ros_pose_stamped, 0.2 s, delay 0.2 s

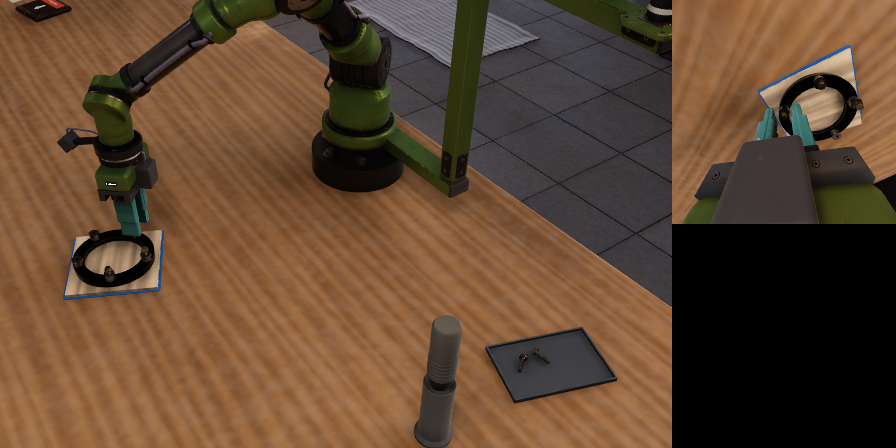R 421 -17 48, 0 0 -100, 67 74 0, 24. Camera 685 932 802, -44 -64 -63, -83 56 0
pose: {position: {x: 0.4215, y: -0.0173, z: 0.0480}, orientation: {x: 0.362, y: 0.932, z: 0.000, w: 0.002}}
gripper: {position: 0.0242}

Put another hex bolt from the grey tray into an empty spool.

pose: {position: {x: 0.4075, y: 0.0048, z: 0.0934}, orientation: {x: 0.265, y: 0.964, z: 0.003, w: -0.009}}
